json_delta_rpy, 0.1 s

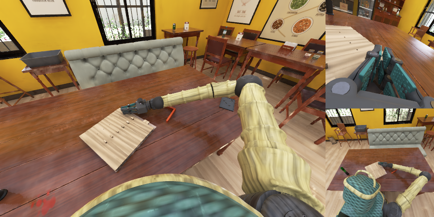R 681 129 48, 5 99 -15, 100 -5 -1, 6. Base. Camera 131 -17 549, 71 -14 -69, -20 -98 0

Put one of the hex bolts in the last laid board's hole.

{"arm": {"position": {"x": 0.1, "y": 0.5, "z": 0.0}, "rotation": {"roll": -0.2, "pitch": 0.1, "yaw": 0.1}, "grip": 0.05}}
